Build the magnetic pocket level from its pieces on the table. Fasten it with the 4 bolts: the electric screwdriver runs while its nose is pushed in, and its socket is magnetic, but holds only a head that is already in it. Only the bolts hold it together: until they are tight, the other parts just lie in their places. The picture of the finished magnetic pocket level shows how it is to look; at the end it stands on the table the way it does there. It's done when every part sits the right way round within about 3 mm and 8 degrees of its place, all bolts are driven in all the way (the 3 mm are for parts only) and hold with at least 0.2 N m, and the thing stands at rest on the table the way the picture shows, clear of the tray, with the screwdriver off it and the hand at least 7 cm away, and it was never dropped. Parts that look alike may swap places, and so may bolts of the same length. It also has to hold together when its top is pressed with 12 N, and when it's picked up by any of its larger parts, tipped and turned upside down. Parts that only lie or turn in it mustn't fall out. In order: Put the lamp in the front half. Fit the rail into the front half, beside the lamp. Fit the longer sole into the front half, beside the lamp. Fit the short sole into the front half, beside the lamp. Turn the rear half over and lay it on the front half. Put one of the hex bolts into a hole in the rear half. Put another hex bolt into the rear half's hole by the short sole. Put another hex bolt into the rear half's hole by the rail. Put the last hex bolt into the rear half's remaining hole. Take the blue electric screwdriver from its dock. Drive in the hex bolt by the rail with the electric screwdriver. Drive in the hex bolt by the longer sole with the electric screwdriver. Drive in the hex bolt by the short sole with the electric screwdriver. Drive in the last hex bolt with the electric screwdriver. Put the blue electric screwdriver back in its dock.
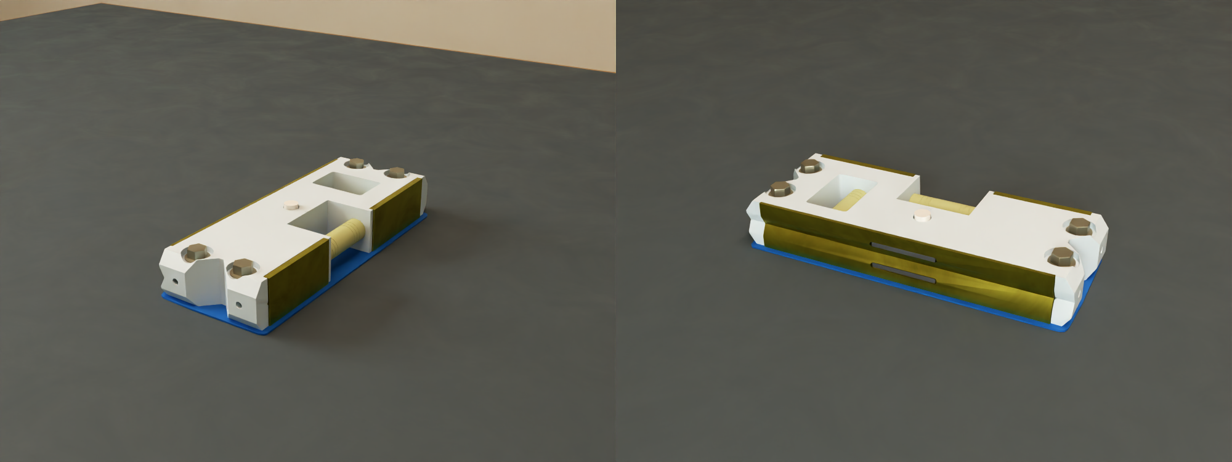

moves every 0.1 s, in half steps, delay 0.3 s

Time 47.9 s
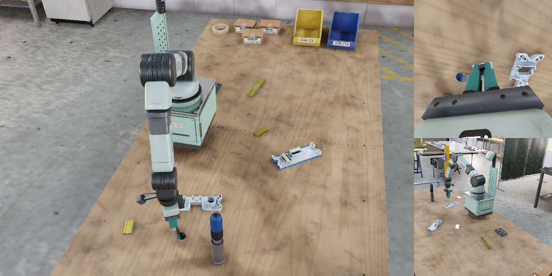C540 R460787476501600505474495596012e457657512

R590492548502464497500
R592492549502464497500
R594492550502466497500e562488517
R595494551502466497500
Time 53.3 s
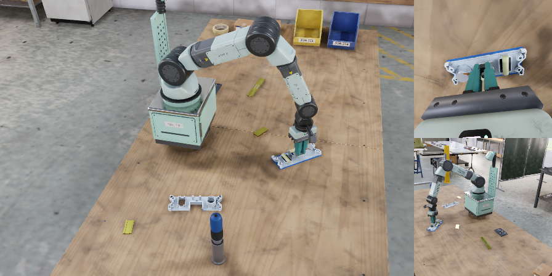C540 R579788559500600500408500461012e538659560

R503514499
R500512500
R497510501
R497506501
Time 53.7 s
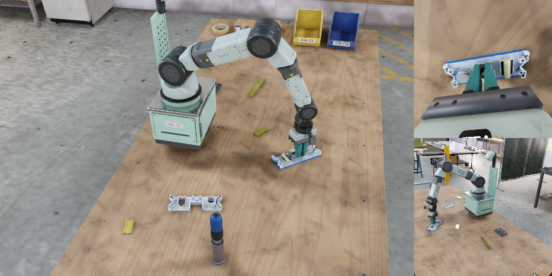C540 R579791559500600500408500461012e539661561

R500504500
R502502501
R502502501
hold
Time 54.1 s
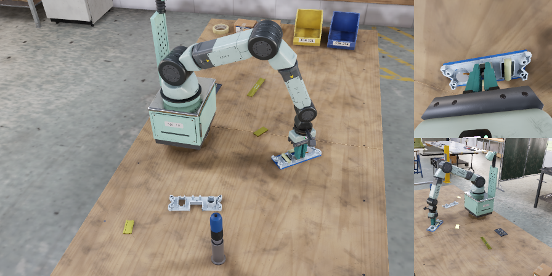C540 R579793559500600500408500461012e540663561

R500504500
R500504500
R500504500
hold
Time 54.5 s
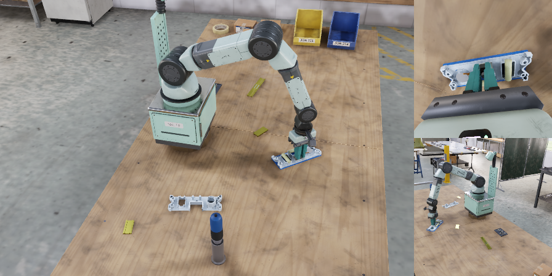C540 R579793559500600499408500461012e540663561

hold
hold
hold
hold
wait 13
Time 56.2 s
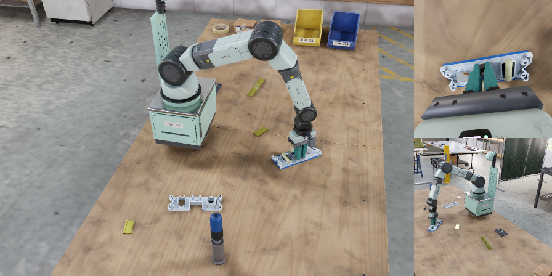C540 R579794559500600499408500461012e540663561

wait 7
R500506500500500500514
R500506500500500500510
hold
hold
hold
hold
hold
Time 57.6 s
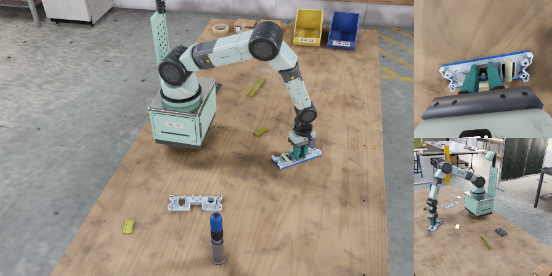C540 R579794559500600499408500461022e540664561

hold
R499496502
R499490502
R500480500
R500470500
R500468500
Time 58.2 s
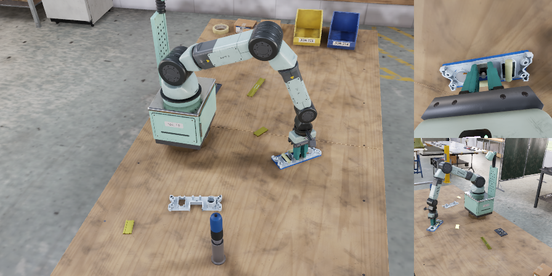C540 R579793560500600500408500461022e540663561

R500476500
R500488500
hold
R500498500
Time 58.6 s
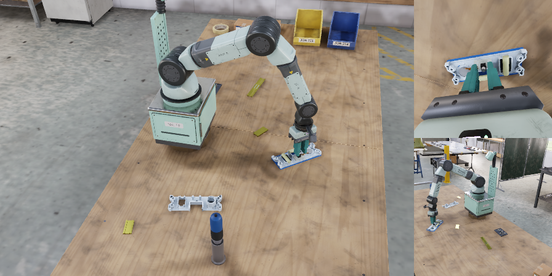C540 R579787560500600499408500461022e538658561

hold
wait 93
R500494500
R500480500
R497470512500504500520
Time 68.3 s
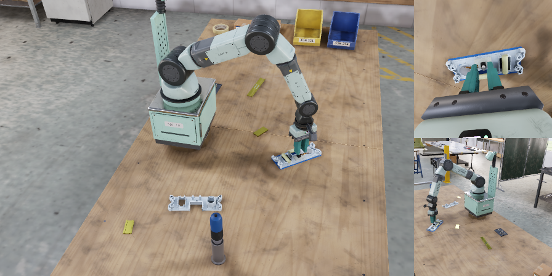C540 R579787560500600499408500461022e537658561

R490472541500510500500
R482482571500514500500
R481492593500516500500
R482500603500518500500
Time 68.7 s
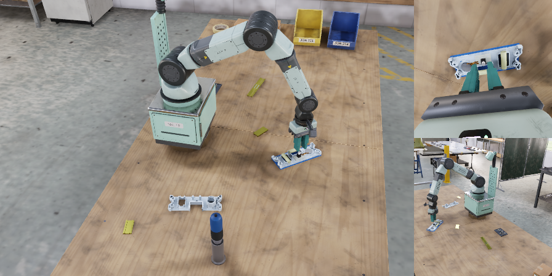C540 R579782562500600499407500463025e536655562

R478504605500520500500
R477504607500520500500
R478506601500520500500
R478504596502520501500
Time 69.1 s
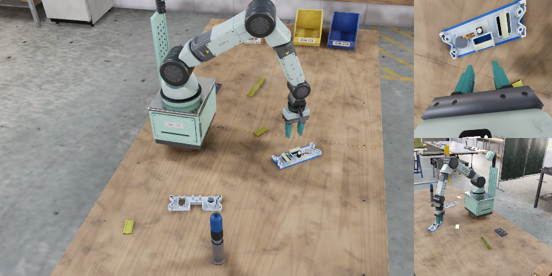C540 R575781582500600499403500475042e537650576

R478500601502520501500
R475496601500518500500
R474496603500518500500
R473496602500520500500e479496587
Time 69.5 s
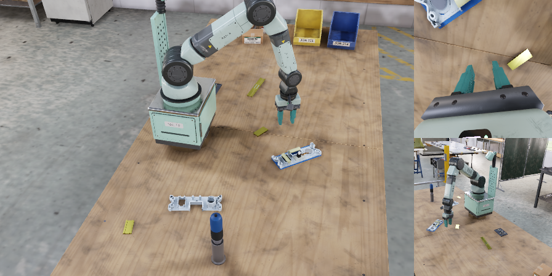C540 R569781607500600500400500492042e537648598

R471498601500520500500
R473500602500520500500
R475500599500520500500
R475498599502518501500
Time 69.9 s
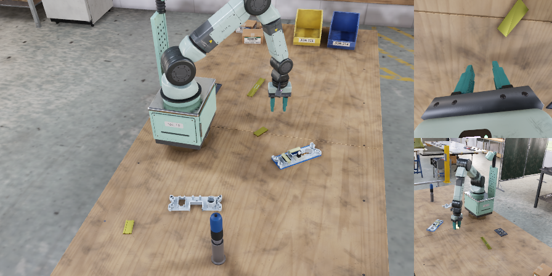C540 R564781626500600499400500505042e534647612

R473502598502518501500
R473504602500520500500
R474504600500520500500
R474502603500518500500
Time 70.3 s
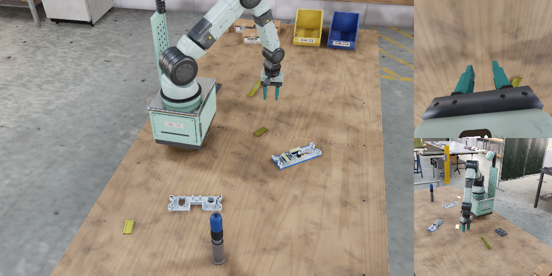C540 R558781648500600500402500519042e528648629

R475502599500518500500e457520565
R471504601500520500500
R474506603501522498500
R482514587501518498500
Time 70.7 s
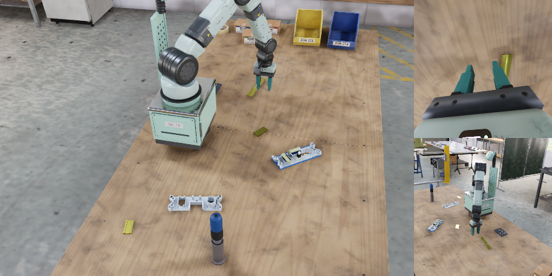C540 R553781670500600499406500533042e521652644

R488530556502510501500
R495538525
R499534506
R498524499
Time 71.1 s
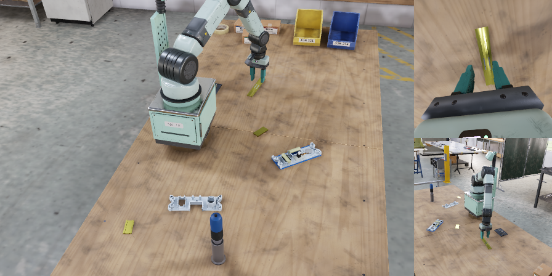C540 R548784690500600500411500546042e512658657

R500510500
hold
hold
hold
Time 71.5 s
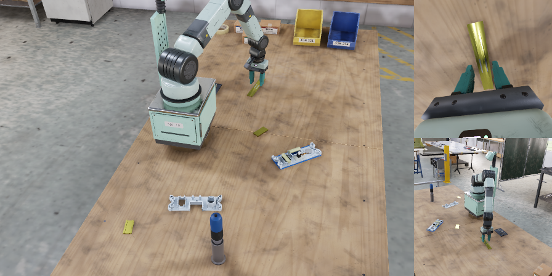C540 R547790691499600500412500547042e513665660

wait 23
R500502500
R499506502
R499512502
R499518502500498500500
R501518503
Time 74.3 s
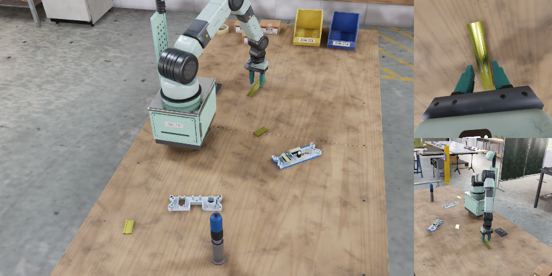C540 R547790692500600500412500547042e513665660

R501516503
R502512501
R502508501
hold
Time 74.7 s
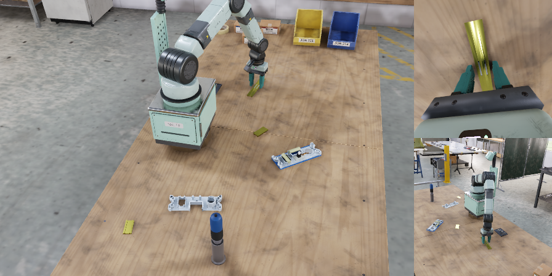C540 R547794692499600500411500546042e514667661

hold
R500500500500500500460
R500500500500500500460
R500500500500500500460
R500500500500500500490
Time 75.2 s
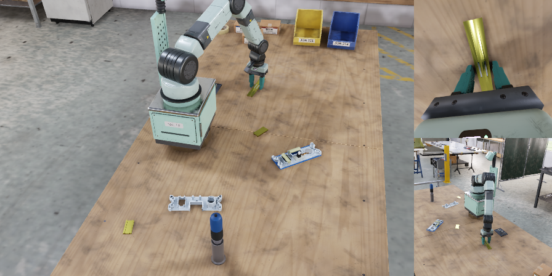C540 R547795692499600500411500546042e514669661

R500500500500500500490
R500500500500500500490
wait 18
R500498500
R500488500
R501476498
R510470478499496502500
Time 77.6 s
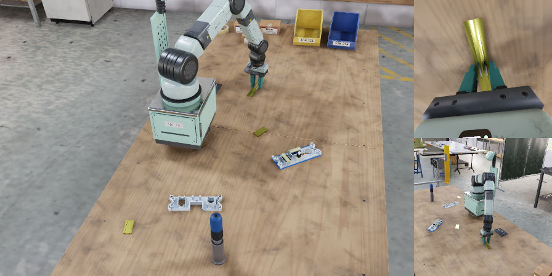C540 R547795692500600500411500546029e514669661

R523470449497490505500
R534480425497484510500
R541488410496480511500
R544494405497478512500e552494442
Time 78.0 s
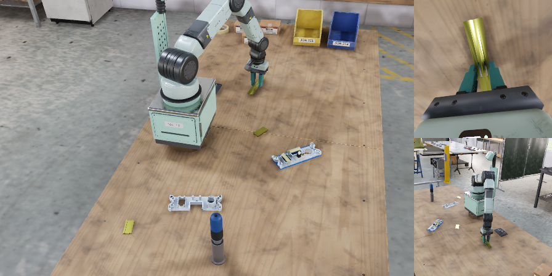C540 R548791690499600500411499545029e514665659

R543496402496478514500
R543498402496480514500
R542500404497480512500
R541500401497480512500
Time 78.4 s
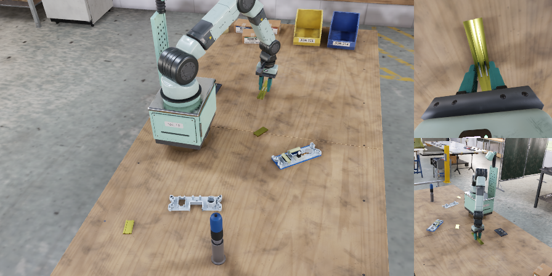C540 R557788672492600497406493532029e525662647

R541498401497480512500
R542494404497480512500
R541492406500480512500
R541492406500480512500
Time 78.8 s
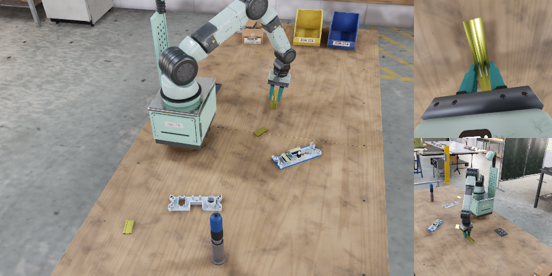C540 R566788651483598493403484518029e535663634

R541494401499480513500
R539494405501480514500
R541492401501480514500
R542494404501482514500
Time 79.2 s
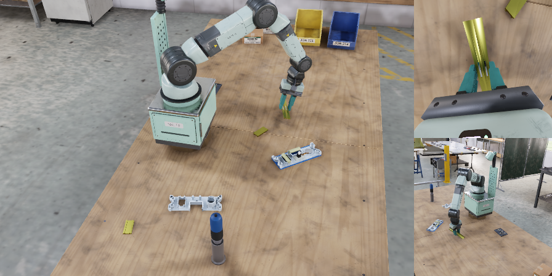C540 R575786630475596489403475503029e543665619

R544494405501482514500
R543496407501480514500
R541496410504480514500
R540496408504480514500
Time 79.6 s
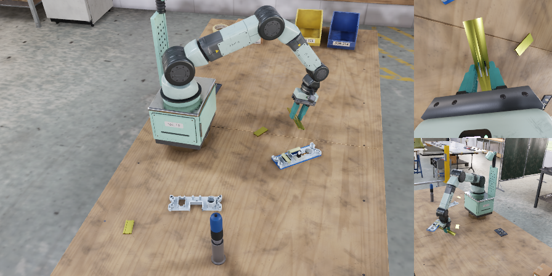C540 R584785609466593486407465488029e548671606

R537498408503480515500
R531506423502484513500
R525518445502490508500
R516524468
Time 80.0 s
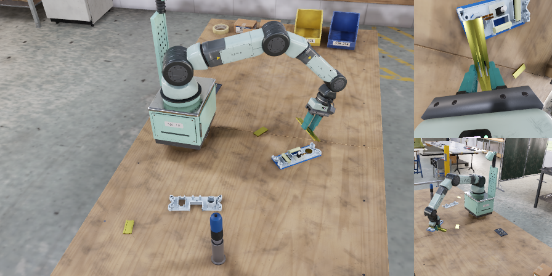C540 R594784587458589482416454472029e553685592

R505524487
R501516498
R500506500500500500500
hold
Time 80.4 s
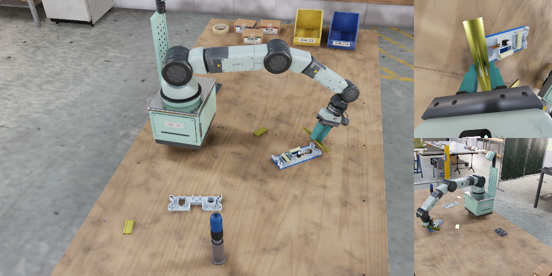C540 R598787577454587481420450466029e554695589

hold
hold
hold
hold
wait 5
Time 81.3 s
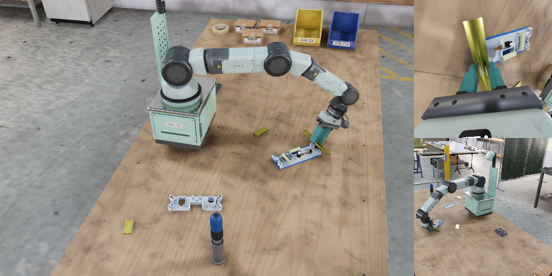C540 R598789576454587480420450466029e554697589

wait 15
R502502501
R502504501
R500508500
R501510498
R501510498
R502508501502500501500
R501506503
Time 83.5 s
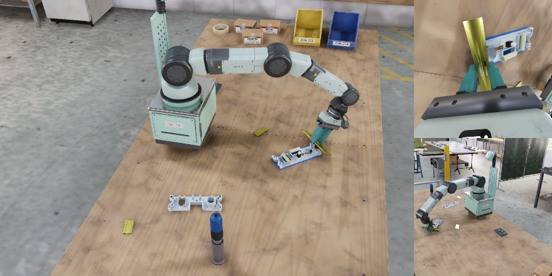C540 R598790576454587480420450466029e555698589

R500504500
R500504500
R500506500
R502506501
